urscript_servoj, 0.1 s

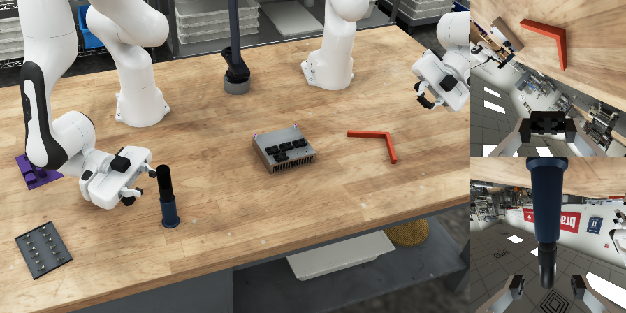R joints -38 28 5 143 96 87 -170, 512 -410 126, 64 77 0, -77 64 0, 56. L joints -74 11 38 147 64 63 -107, 449 457 150, 36 -80 -47, 50 60 -63, 38. Camera 1307 -427 917, -70 22 -68, 30 95 0
servoj([-0.6709, 0.4813, 0.0903, 2.4894, 1.6723, 1.5133, -2.9750]) # right
rq_move(75) # right
servoj([-1.2971, 0.1938, 0.6703, 2.5719, 1.1087, 1.1077, -1.8588]) # left
rq_move(135) # left

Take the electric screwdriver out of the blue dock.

servoj([-1.2970, 0.1901, 0.6720, 2.5761, 1.1145, 1.1061, -1.8674]) # left
rq_move(167) # left
